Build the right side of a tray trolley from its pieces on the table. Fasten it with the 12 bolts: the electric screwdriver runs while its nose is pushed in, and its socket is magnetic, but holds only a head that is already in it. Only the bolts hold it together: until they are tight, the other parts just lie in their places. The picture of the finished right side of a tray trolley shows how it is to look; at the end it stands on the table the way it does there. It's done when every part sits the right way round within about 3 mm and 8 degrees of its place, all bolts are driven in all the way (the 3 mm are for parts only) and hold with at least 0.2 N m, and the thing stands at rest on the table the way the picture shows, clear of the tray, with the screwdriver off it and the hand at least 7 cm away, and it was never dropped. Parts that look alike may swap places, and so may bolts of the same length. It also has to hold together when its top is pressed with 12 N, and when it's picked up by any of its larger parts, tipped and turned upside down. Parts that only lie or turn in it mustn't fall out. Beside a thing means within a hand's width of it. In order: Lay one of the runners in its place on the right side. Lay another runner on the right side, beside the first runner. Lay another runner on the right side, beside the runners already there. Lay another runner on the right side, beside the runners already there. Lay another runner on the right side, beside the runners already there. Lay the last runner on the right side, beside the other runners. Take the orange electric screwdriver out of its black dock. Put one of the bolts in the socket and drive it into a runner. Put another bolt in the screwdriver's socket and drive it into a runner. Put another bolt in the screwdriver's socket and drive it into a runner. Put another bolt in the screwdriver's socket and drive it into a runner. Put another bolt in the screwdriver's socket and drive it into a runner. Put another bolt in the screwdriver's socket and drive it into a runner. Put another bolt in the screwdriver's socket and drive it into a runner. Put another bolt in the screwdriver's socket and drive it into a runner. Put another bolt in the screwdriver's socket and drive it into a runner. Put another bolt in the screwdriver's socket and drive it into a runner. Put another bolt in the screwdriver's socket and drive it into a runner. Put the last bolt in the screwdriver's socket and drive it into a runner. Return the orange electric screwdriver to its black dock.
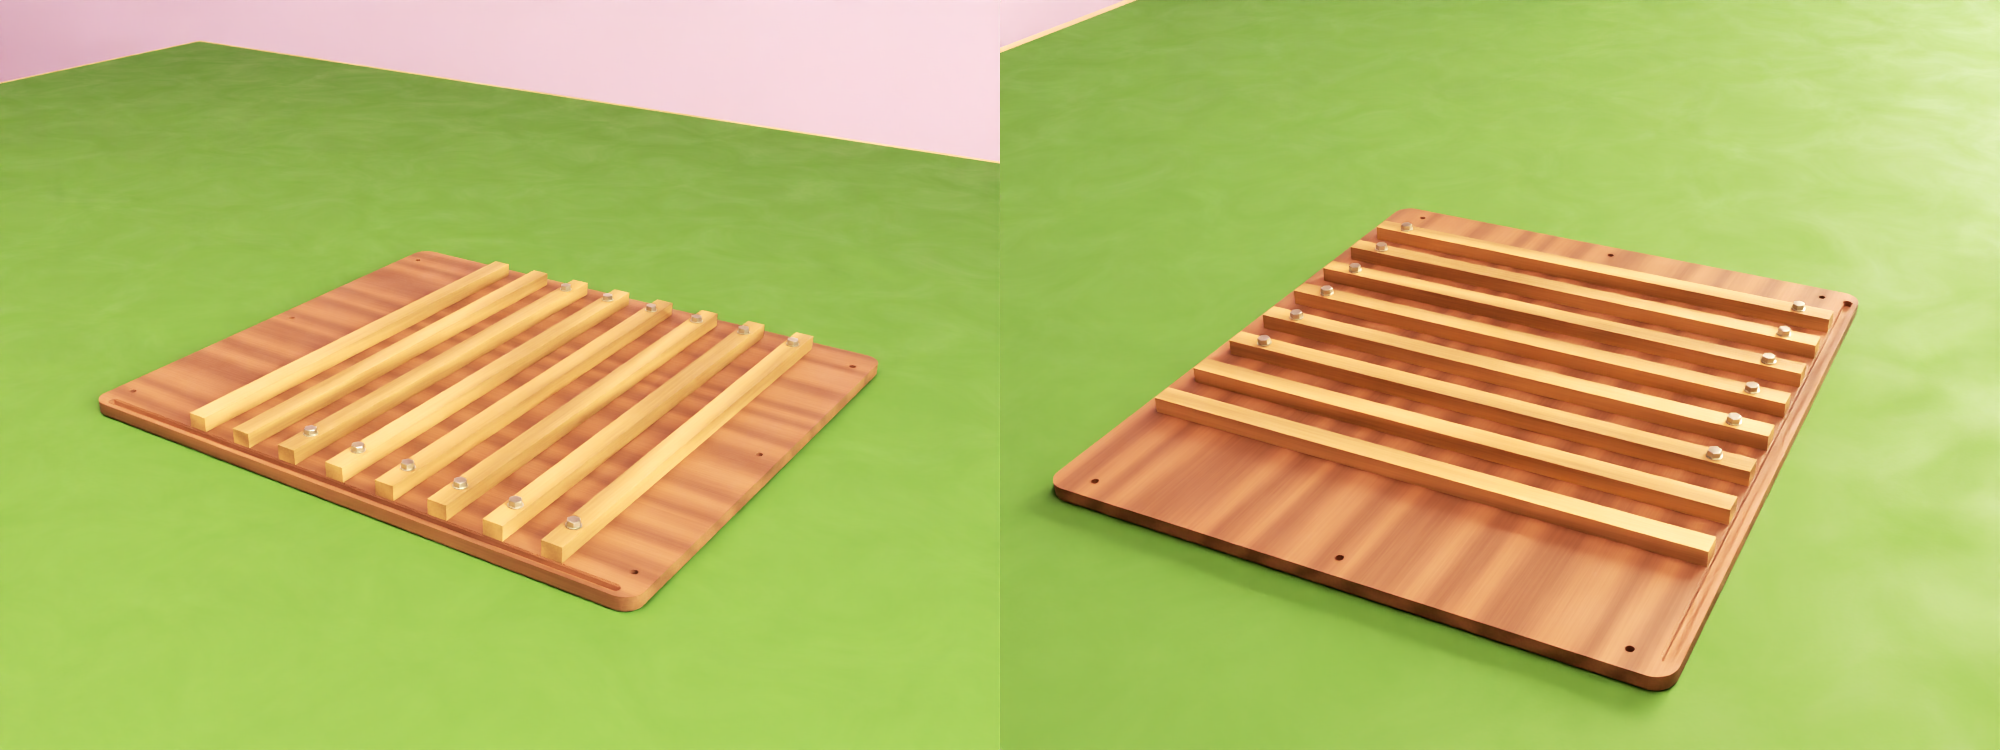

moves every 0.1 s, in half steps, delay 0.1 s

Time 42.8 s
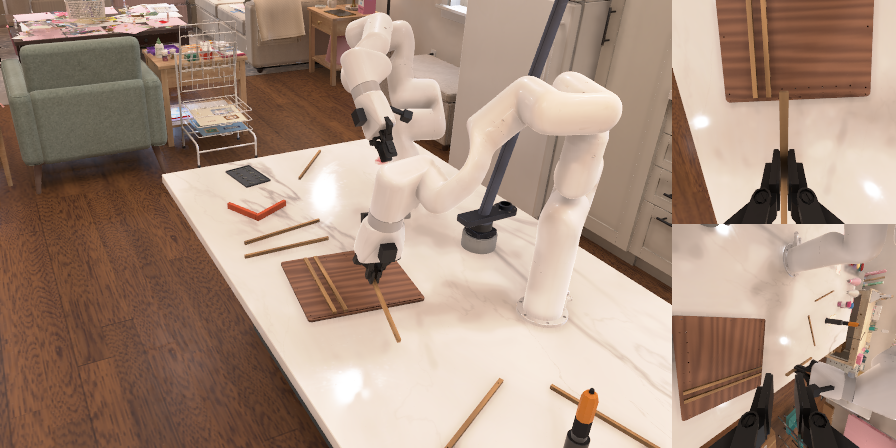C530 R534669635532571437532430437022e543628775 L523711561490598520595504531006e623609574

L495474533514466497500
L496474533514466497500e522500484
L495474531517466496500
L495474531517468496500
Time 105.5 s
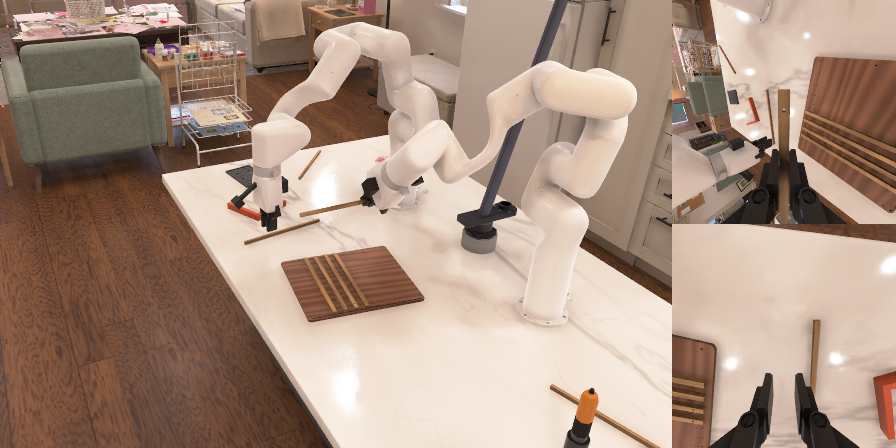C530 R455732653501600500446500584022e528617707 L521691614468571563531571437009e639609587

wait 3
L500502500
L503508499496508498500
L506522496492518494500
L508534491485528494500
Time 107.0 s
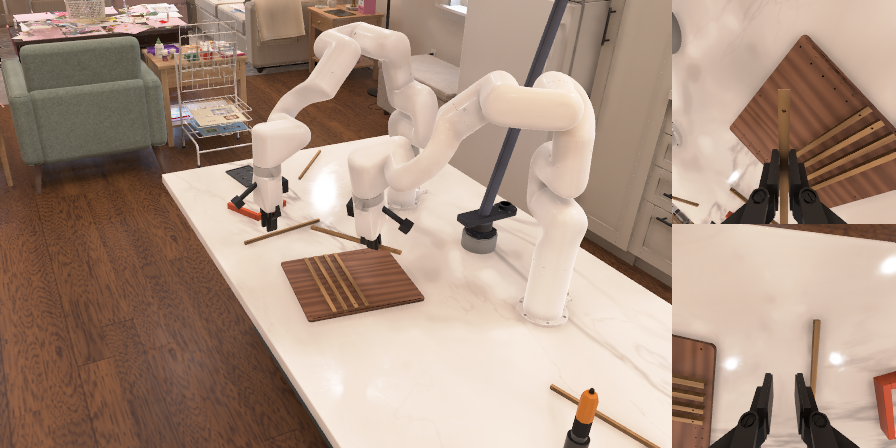C530 R455732653501600500446500584022e528617707 L525719604515596524447528420009e612611580

L491552476475582528500e498502514
L491540485485566524500
L491526490491548520500
L494516493494530513500
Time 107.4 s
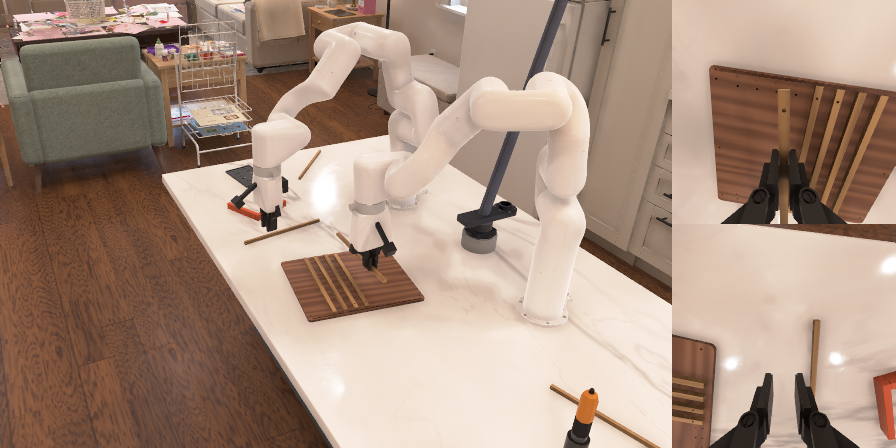C530 R455732653501600500446500584022e528617707 L523730599503600501408503462009e609612583

L498508499497514507500
L500502500499504502500
hold
hold
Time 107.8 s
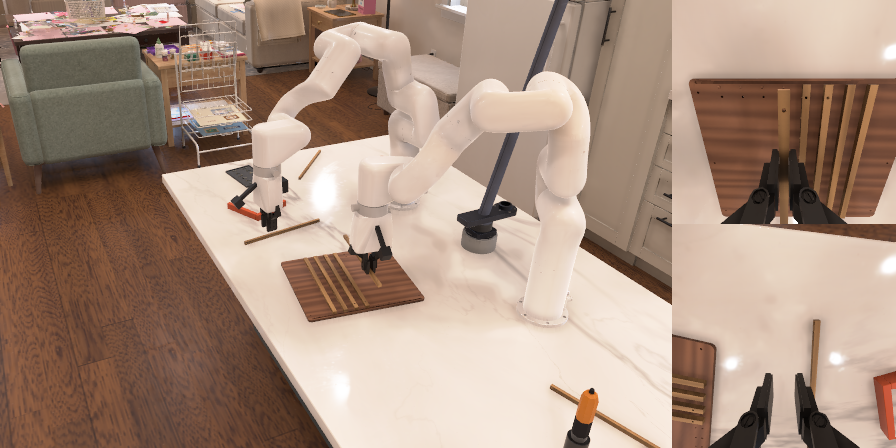C530 R455732653501600500446500584022e528617707 L523731599501600500405500469009e610612583

hold
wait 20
L500506500
L500512500
L500524500
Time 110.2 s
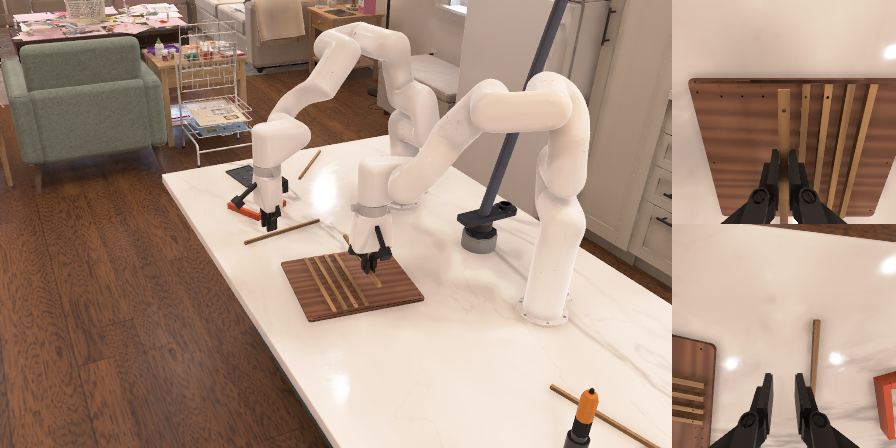C530 R455732653501600500446500584022e528617707 L523732599501600500405501468009e609612583

L497530501
L500538500
L500536500
L500534500
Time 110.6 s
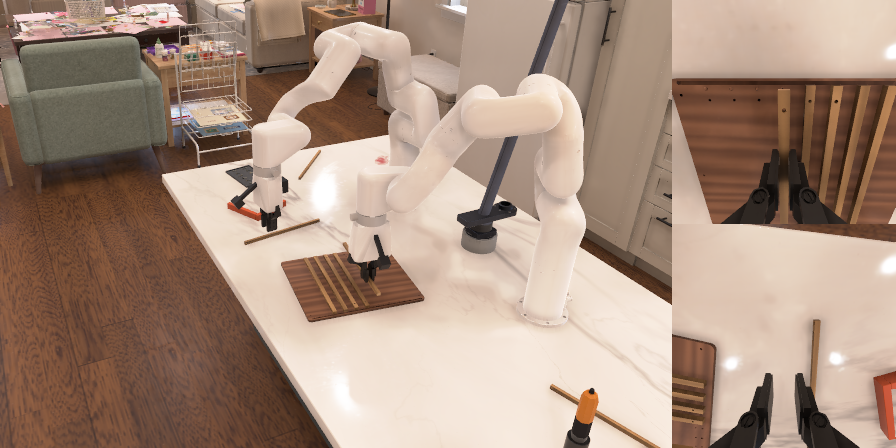C530 R455732653501600500446500584022e528617707 L523738599501600500405501468009e605613583

L500530500
L500524500
L500514500
L500508500
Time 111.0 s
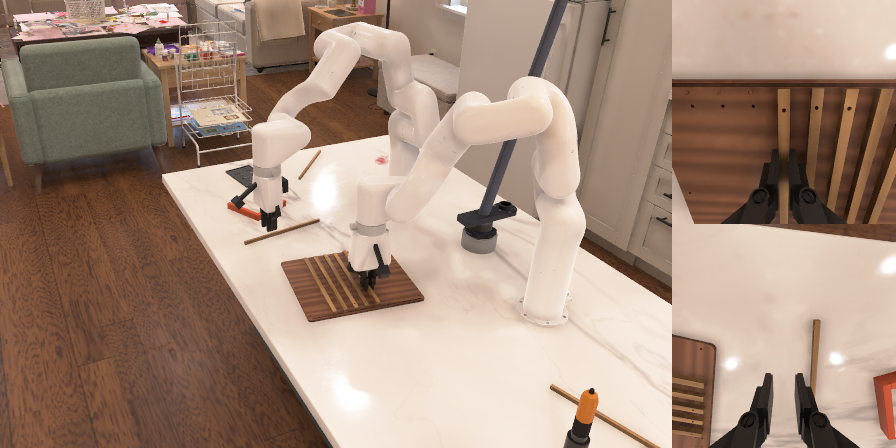C530 R455732653501600500446500584022e528617707 L523744599501600500405501468009e601615584

L500506500
L502506501
hold
L502508501
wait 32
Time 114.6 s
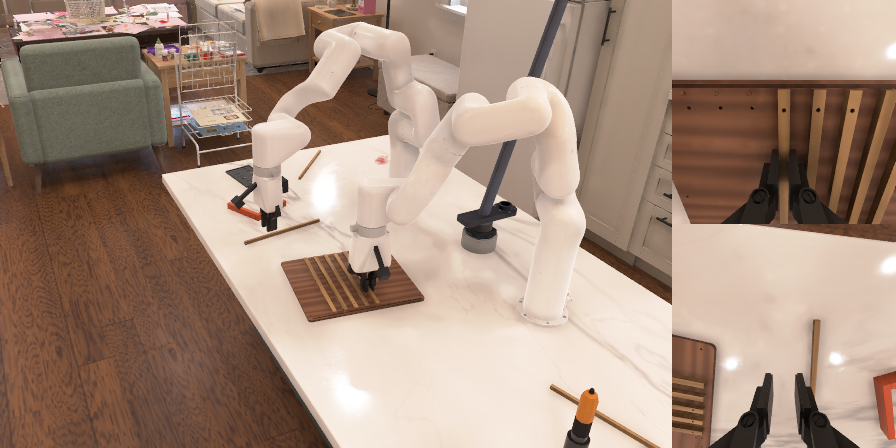C530 R455732653501600500446500584022e528617707 L523745599501600500405501468009e600615584

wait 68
L499504502500500500514
L499504502500500500507
hold
hold
hold
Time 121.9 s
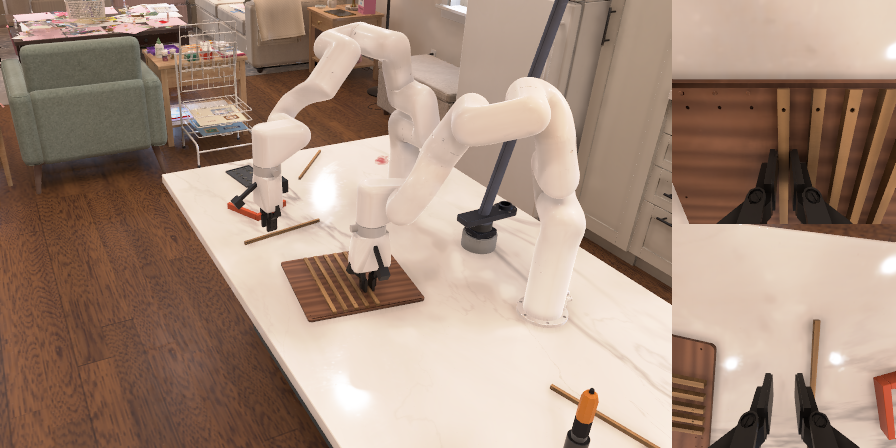C530 R455732653501600500446500584022e528617707 L523745599500600500405500468016e600616584

hold
L502502501
R498504506 L502494501
R495512515500498500500 L502482501500500500506
R493522532 L502462501
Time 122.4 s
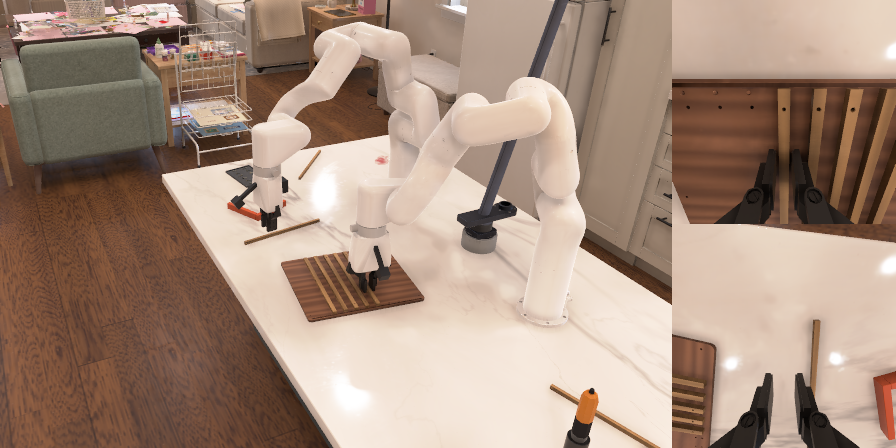C530 R455732653501600500446500584022e528617707 L523745599501600500405501468016e600615584

R490528539500498500500 L502446501
R487532540499498502500 L498442499
R491536535500496500500 L496446498
R493534527 L498458499
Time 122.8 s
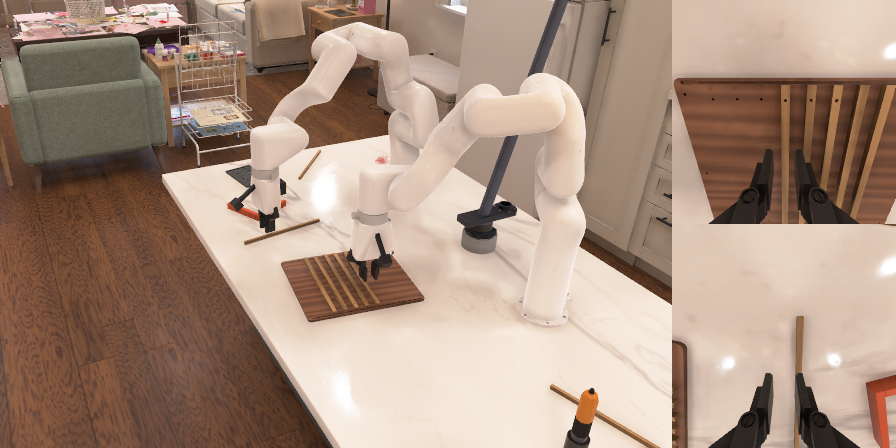C530 R453738661501600500444500583022e526617707 L523735599500600500405500468021e607613583

R495528515 L500474500
R499526506 L500488500
R499522502
R500514500
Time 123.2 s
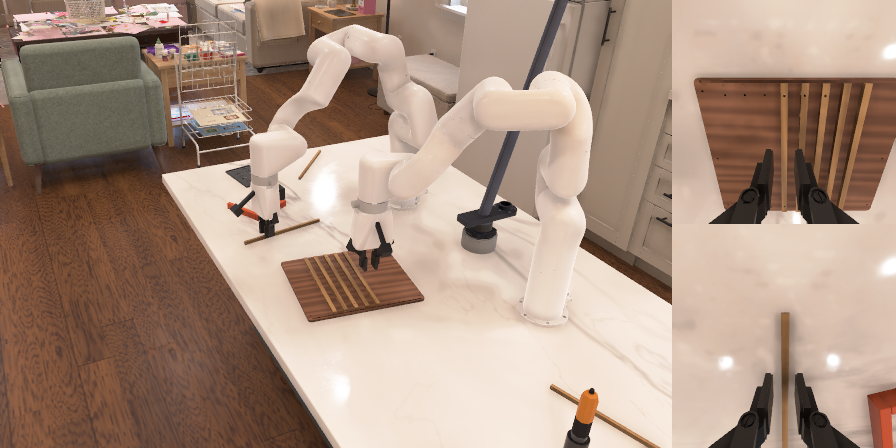C530 R452744665501600500443500582022e523619707 L523728599500600500405500468022e611611583

R500508500
hold
hold
R500498500499500502478
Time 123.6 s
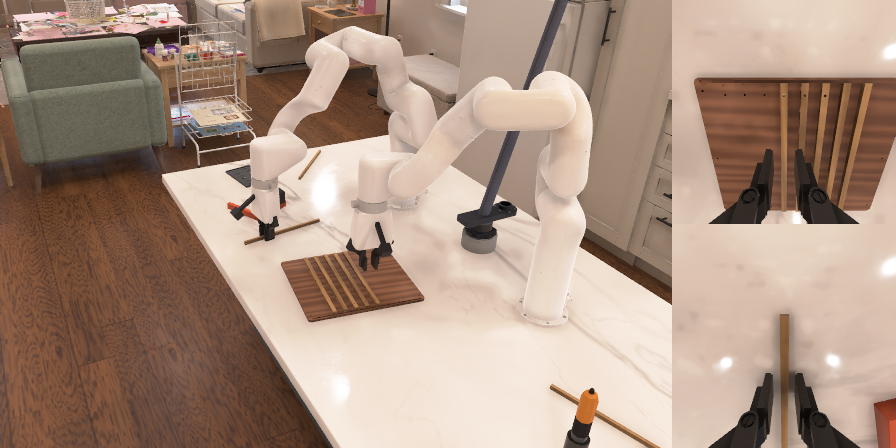C530 R452747665501600500443500582022e522620706 L523728599500600500405500468022e611611583

hold
hold
hold
hold
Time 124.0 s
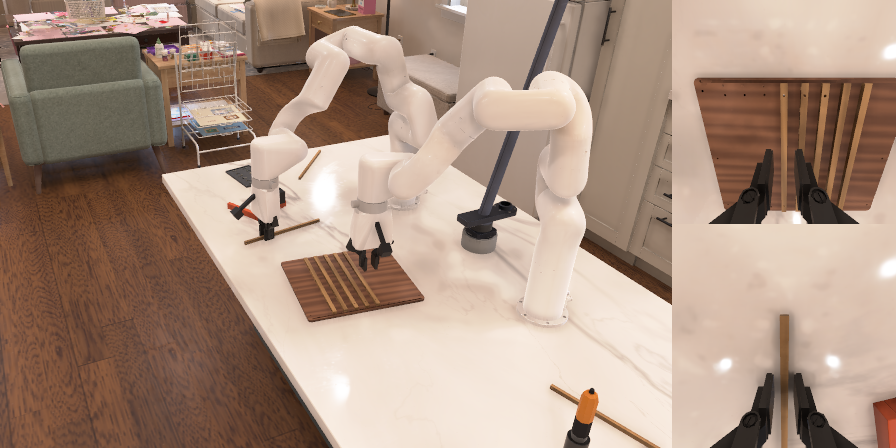C530 R452746665500600500443500582016e522620706 L523728599500600500405500468022e611611583

hold
hold
hold
hold
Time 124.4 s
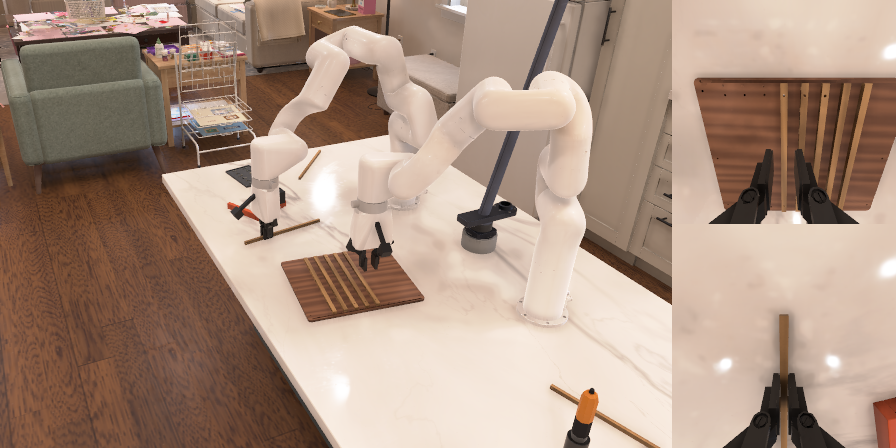C530 R452746665500600500443500582006e522620706 L523728599500600500405500468022e611611583

hold
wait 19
R501496498 L500496500500502500500
R501490498 L498492499502504501500
R499476497 L498484499505510504500
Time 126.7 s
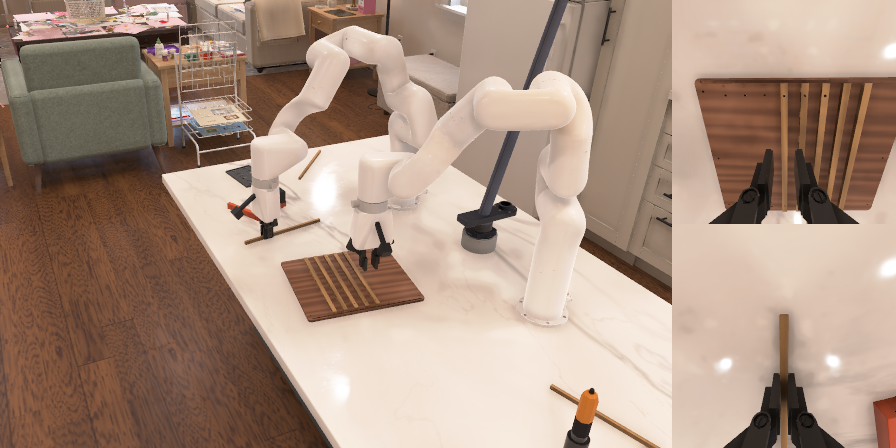C530 R452746665500600500443500582006e522620706 L523728599500600500405500469022e611611583

R498464499 L501476498508516506500
R497448501 L500466500510522507500
R501438503 L498456499514528508500
R504424500501496498500 L500448500515532511500
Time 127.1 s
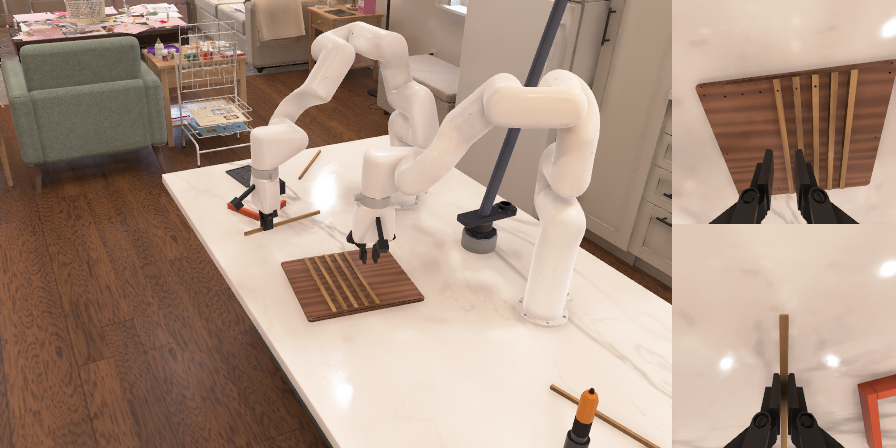C530 R452735665500600500443500582006e528616710 L523720599496600508401497485021e618610581

R510416498499490497500 L501448498514532513500
R514412493497484497500 L500450500512532512500
R522408490495480496500 L499448497514532513500
R528410486495476496500 L498448499513532515500
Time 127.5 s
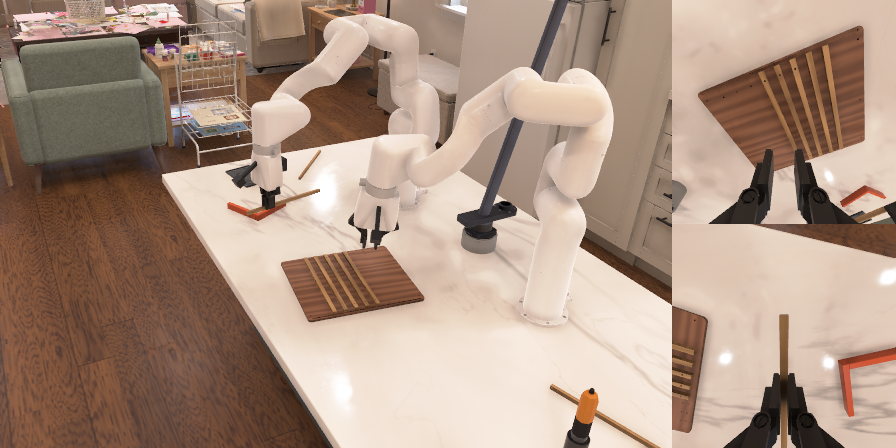C530 R454719664501600498436502577006e535613714 L523711598490598518401489506021e625609581

R528406486493472497500 L499448497513532516500
R528404486493468497500 L501448498513530516500
R530402487491468496500 L499446497512530518500e531500485
R532400486490468498500 L498446499512532518500
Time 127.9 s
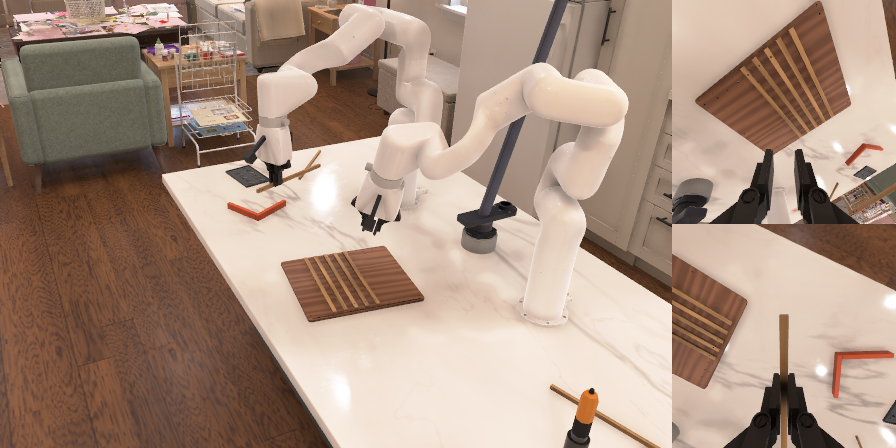C530 R461699661503600494422507562006e545610720 L523699598484594530407476527022e632609579

R532398488492468499500 L499446502511532520500
R531398489492468499500 L498446499508530521500
R531400489493468497500 L500448500508528521500
R529406489490468498500 L498448499510528522500
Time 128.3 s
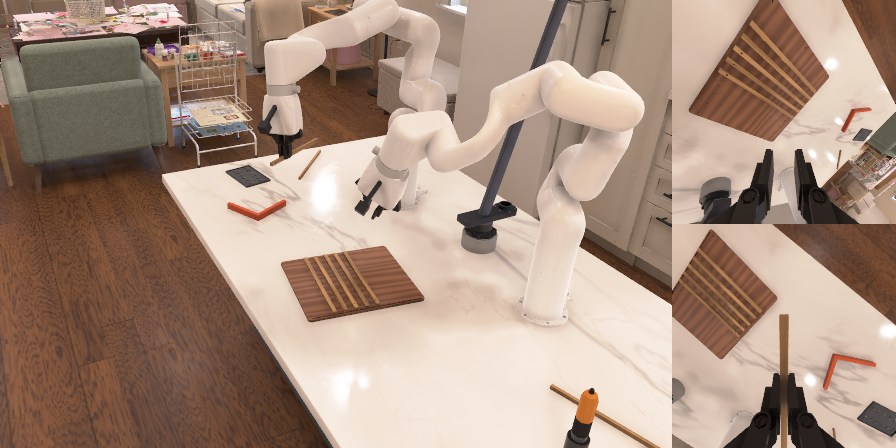C530 R468675659506599488409511539006e554609725 L522687598478588542422458547022e640609576

R531414485489466500500 L499448497509528524500
R529430484489468500500 L499448497509528524500
R531448483491468500500 L499448497508528523500
R532468486489466500500 L498448499507526525500
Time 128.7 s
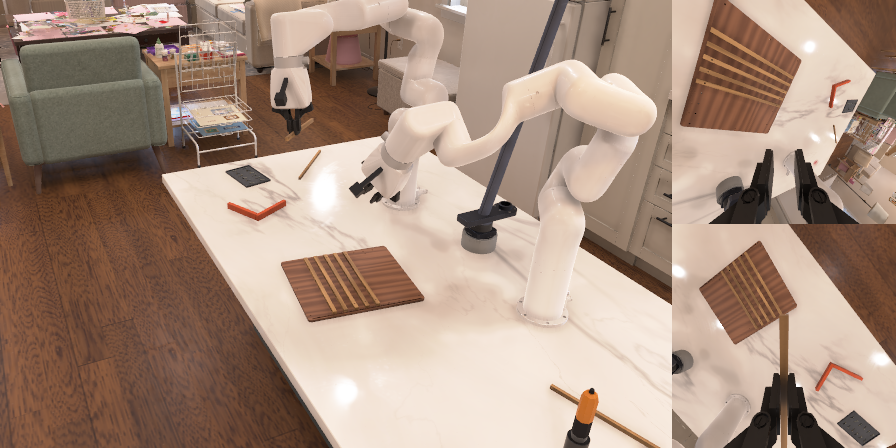C530 R474660656509598482402512518006e556609726 L522677598473581552440444557021e643610574

R532482486488466502500 L497450501507524525500
R534494486488466503500 L496462505508522523500
R537500485488466503500 L494476515505516519500
R535500485487466505500 L492496518503512514500
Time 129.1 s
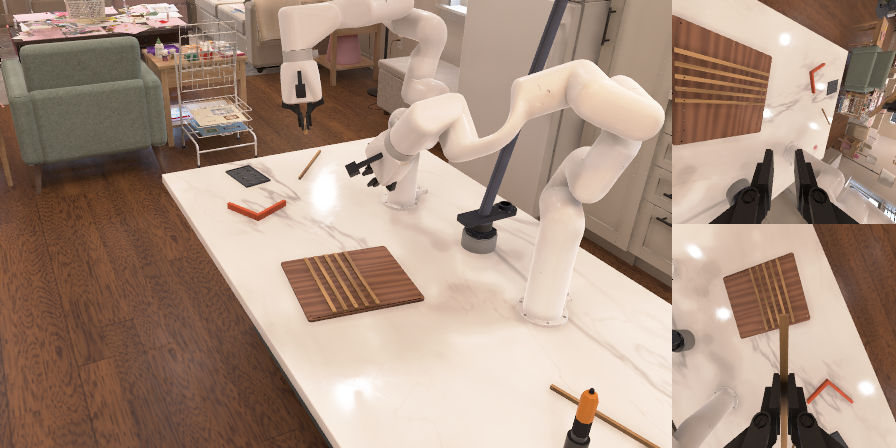C530 R482657652513596476401510488006e560609730 L521667599469573561463432563021e646611572

R535500485487466505500 L490508518502508510500
R535498485487466505500 L491516516
R536500487485466504500 L492514514
R534498486484468506500 L494506508
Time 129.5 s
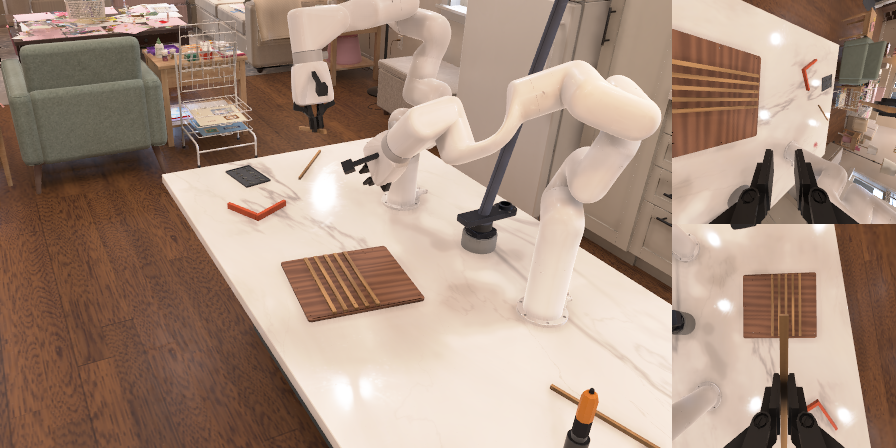C530 R489657649515594471406504466006e563609732 L520669602468571563468430564022e645610571

R532498488486468507500 L498504504
R535498485486466507500
R537500485486468507500
R534500486485468509500
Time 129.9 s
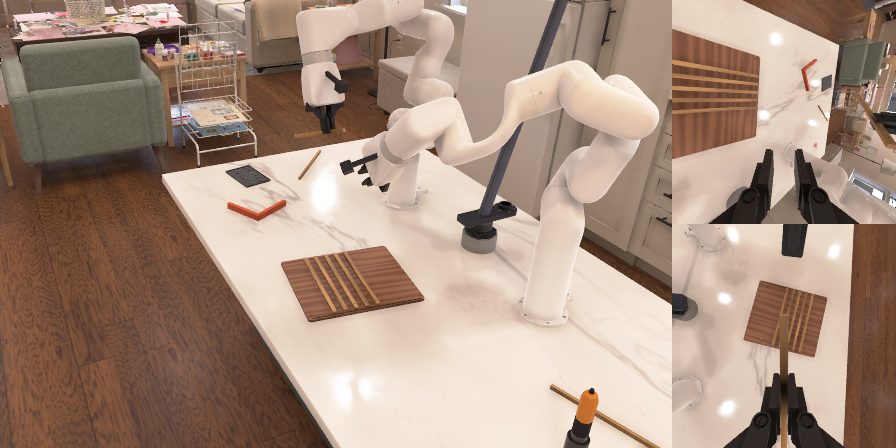C530 R498657646519592464419494441006e567610737 L519669603468571563468430563022e644610572

R534500486484468511500
R534500486483468510500
R533500488483470508500
R533500488485470509500
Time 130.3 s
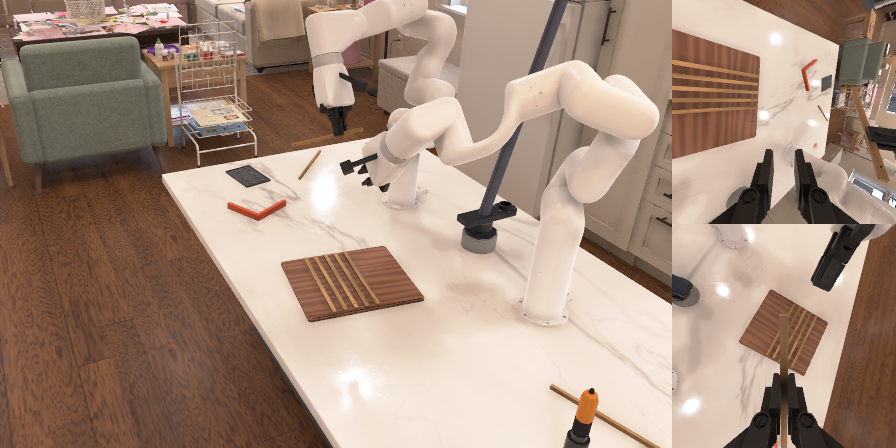C530 R504657644521589459434482427006e569611741 L519669603468571563468430563022e644610572

R534502486484468511500
R535502485484470513500
R534500486482470512500
R534504486482470512500
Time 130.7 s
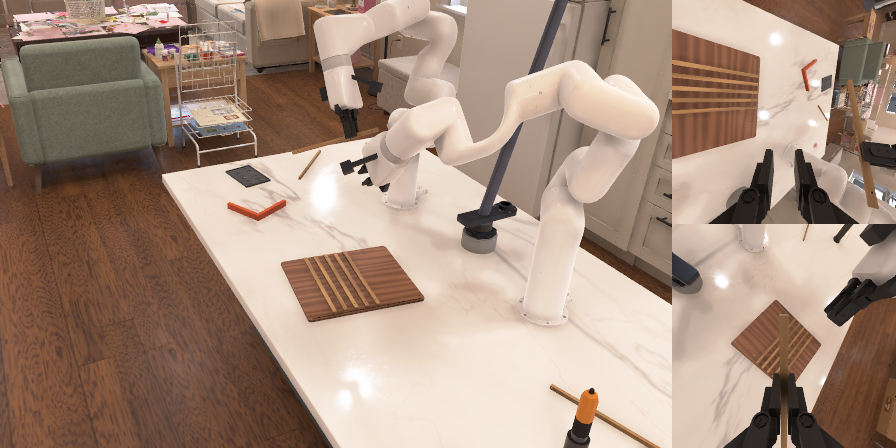C530 R511657641523586454454468417006e571612745 L519669603468571563468430563022e644610572

R532510488483470514500
R532516486483472514500
R532520486481472514500
R534528486481470514500
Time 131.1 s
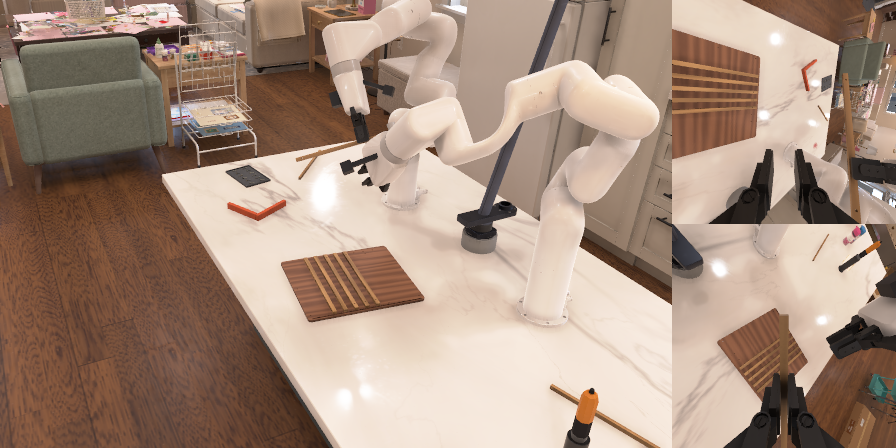C530 R518660638526582449477453414006e572614750 L519669603468571563468430563022e644610572

R534526486481472514500
R537528485482474516500
R536526487481474518500
R536530487480472515500
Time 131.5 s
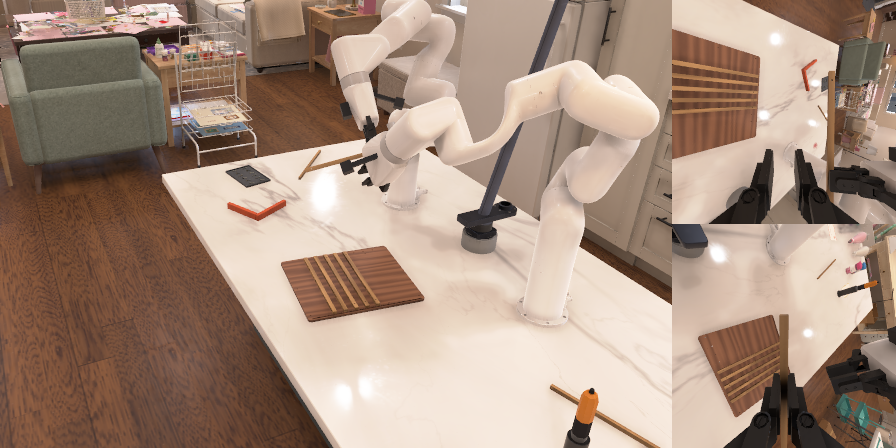C530 R526666635528577443501441419006e571616755 L519669603468571563468430563022e644610572

R534528486480474515500
R535532485483476514500
R532530481483480514500e493502506
R528530480486484511500
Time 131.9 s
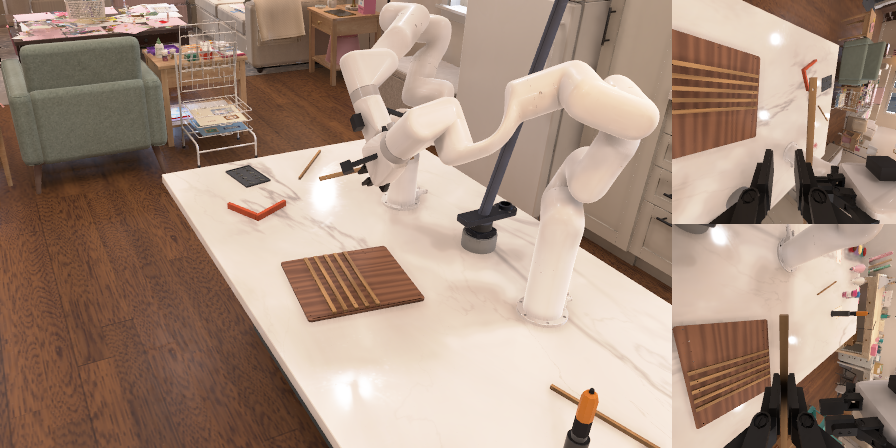C530 R534673631531572438525431432006e569617759 L519669603468571563468430563022e644610572

R526528481490488509500
R516520483494494504500
R508518486
R504510491
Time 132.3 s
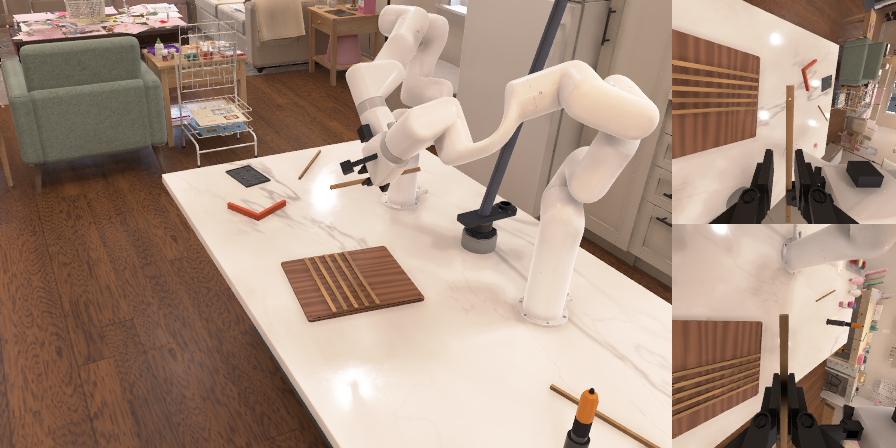C530 R538677627532571437532429437006e567616758 L519669603468571563468430563022e644610572

hold
R501498498499500502500
R500500500
hold
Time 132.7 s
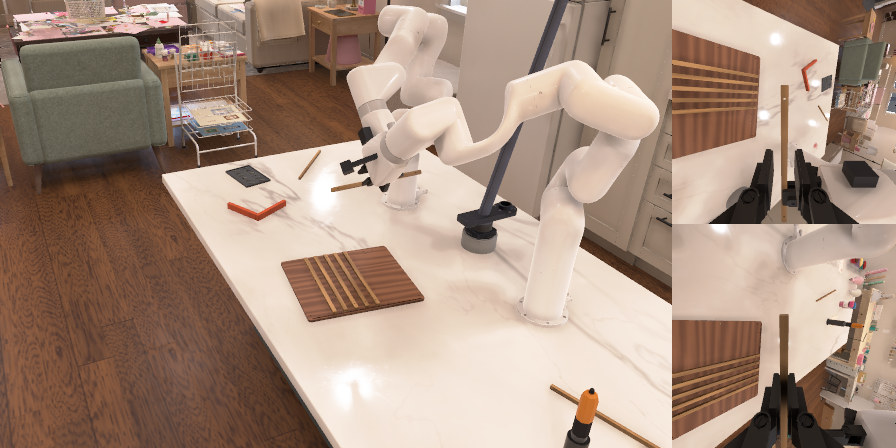C530 R538678626532571437532429437006e566616757 L519669603468571563468430563022e644610572

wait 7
L499502502
L497508507
L494516515
L491522520
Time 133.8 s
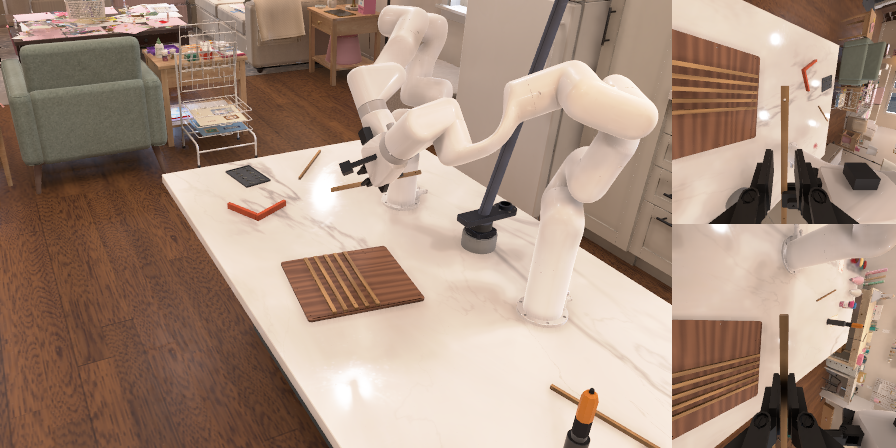C530 R538678627532571437532429437006e566616757 L519670604468571563468430563021e643610572

L489524521
L488524523
L489522519
L493518517
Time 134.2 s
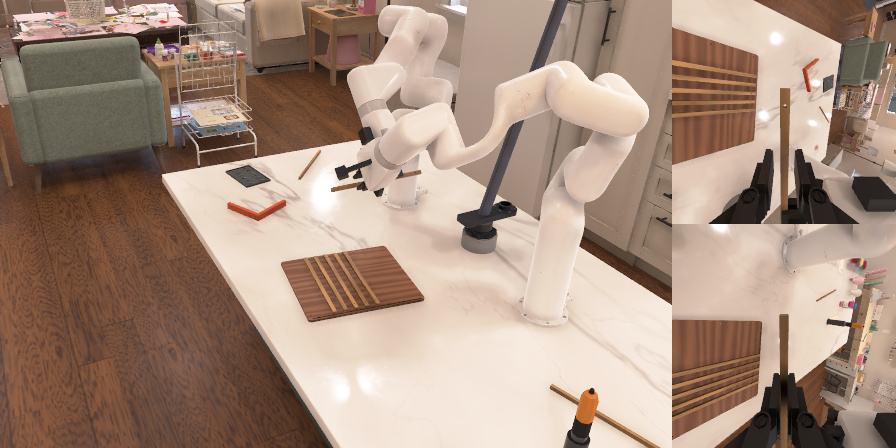C530 R538678627532571437532429437006e566616757 L516675608468571563468430563022e640609573

L495512511
L496506509
L498504504
hold
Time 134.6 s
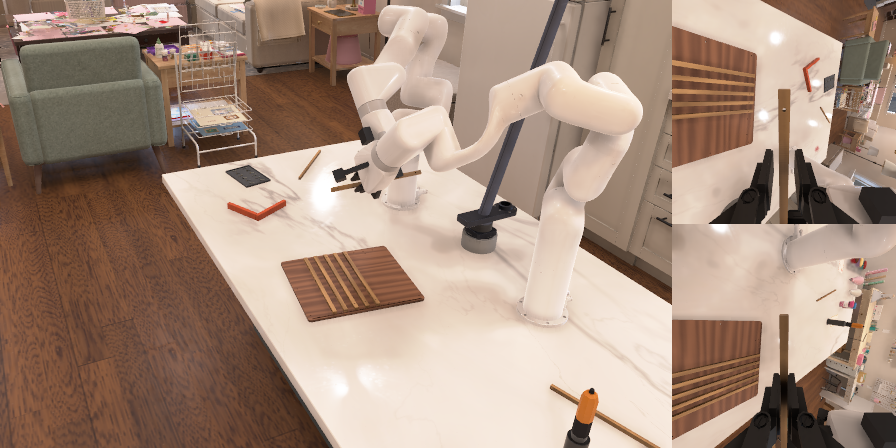C530 R538678627532571437532429437006e566616757 L515678611468571563468430563022e637609573

hold
L500498500500500500478
hold
hold
hold
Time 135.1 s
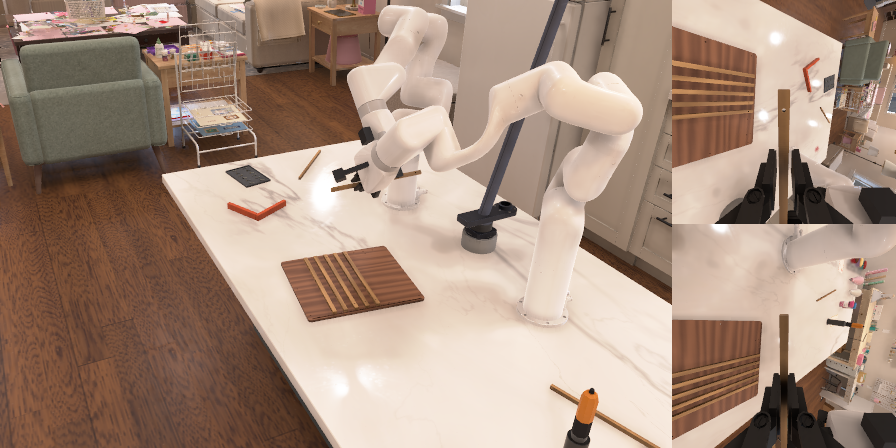C530 R538678627532571437532429437006e566616757 L515678611468571563468430563011e637609573

L500500500
hold
hold
hold
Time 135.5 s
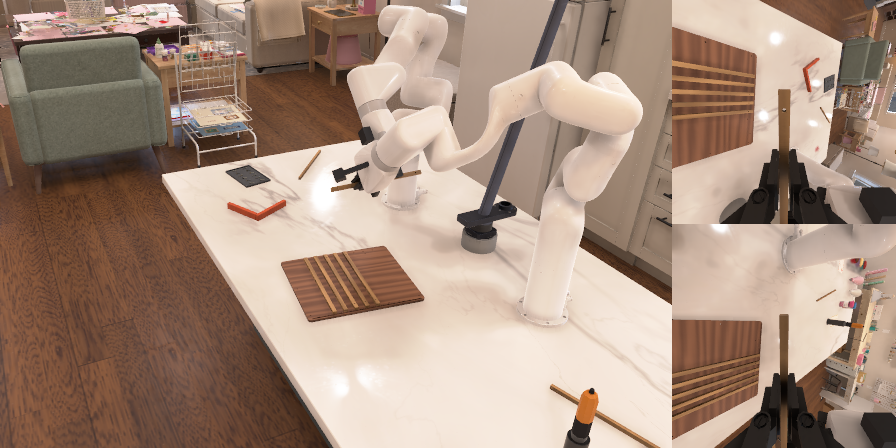C530 R538678627532571437532429437006e566616757 L515678611468571563468430564009e638609573

hold
hold
hold
hold
R500500500500500500516
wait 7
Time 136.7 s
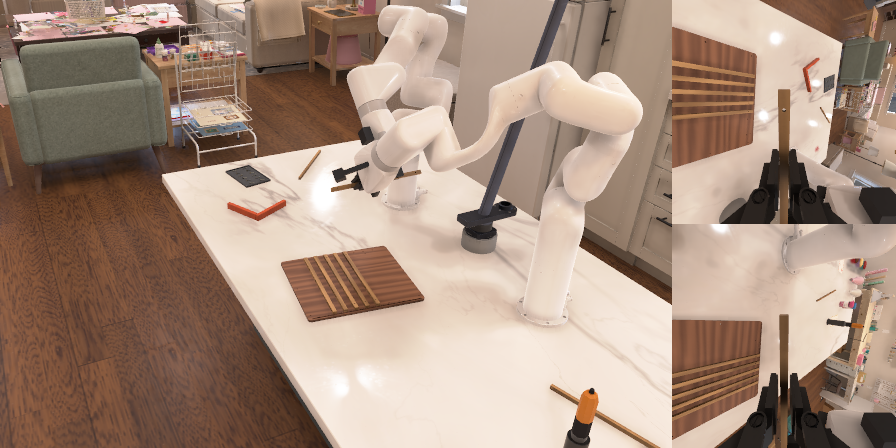C530 R538678627532571437532429437021e566616757 L515678611468571563468430563009e638609573

hold
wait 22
R498496504
R496490509
R489476519
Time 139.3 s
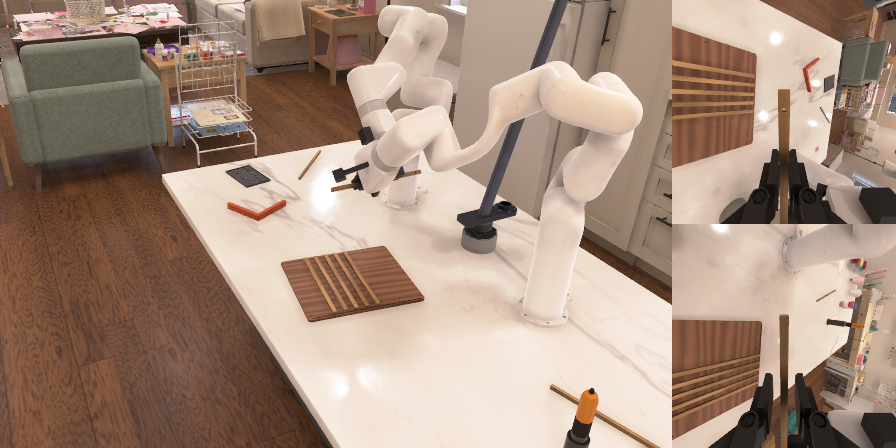C530 R538678627532571437532429437022e566616757 L515678611468571563468430563009e637609573

R482464531
R472456545504500502500
R466458559509498504500
R457464573515500506500 L500502500
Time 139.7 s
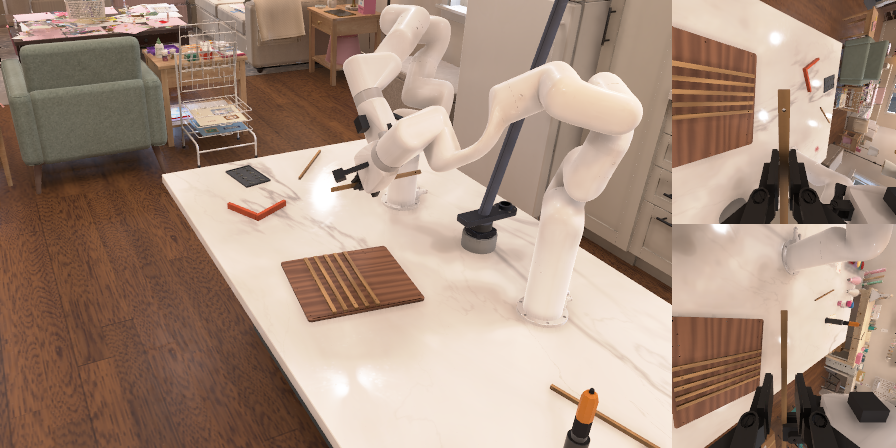C530 R535671633531571437532430437022e570619762 L515678611468571563468430563009e637609573

R452476581520500509500 L501504498499498497500
R447490586528500512500 L503510497499494493500
R445502587531498514500 L505516498498490488500
R443508591532498516500e519496482 L508526497496484483500
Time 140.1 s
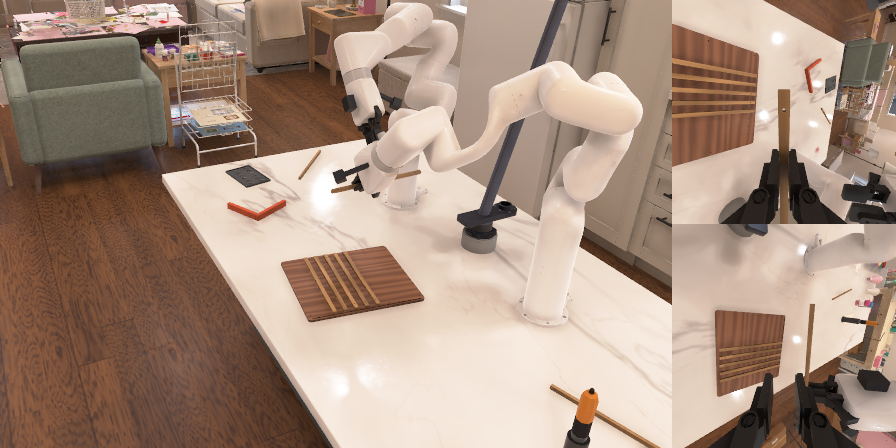C530 R525666650526581447537441428022e576623765 L515679610468572562465431563009e637609574

R442510593534500517500 L509532495494480478500
R445510592537500516500 L509536493493478475500
R442512595537500516500e493494497 L509536493493476475500
R441512590534500517500e485496504 L511538494493474475500
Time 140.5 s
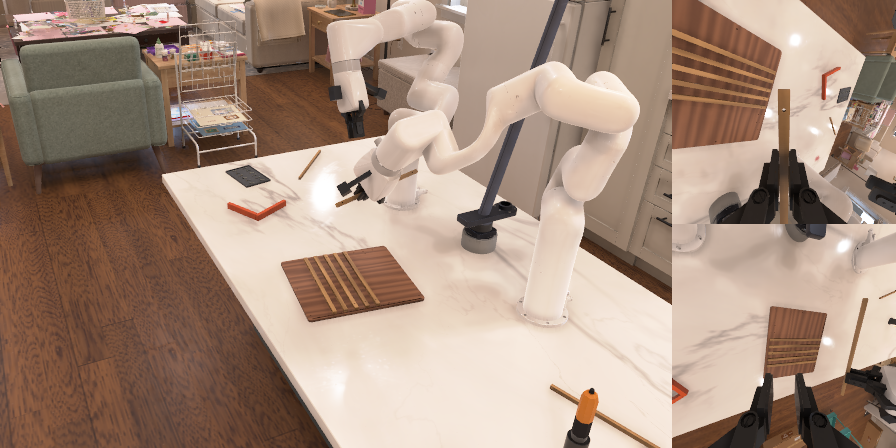C530 R513668670516593467542464417022e580622762 L517685609472579555447440559009e636609575

R439508589534500517500e480496506 L512538492491474476500
R447506577531498514500 L511538490491474476500
R453504567528500512500 L510538491492472477500
R468504549521500511500 L511540494492472479500
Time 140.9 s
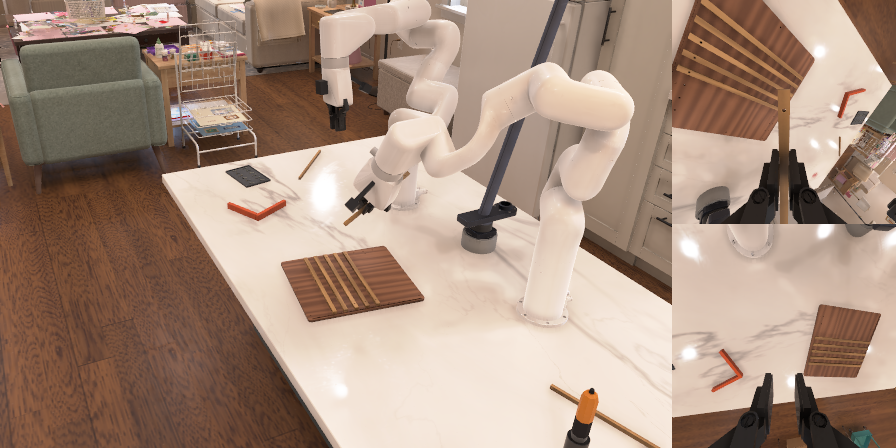C530 R500669690504599491545490411022e577622763 L520694607478587544424456548009e634609577

R480504531514500508500 L511538494489472480500
R489502515 L512538492489470480500
R496502505504500502500 L512538492489470480500
L510538491490470483500
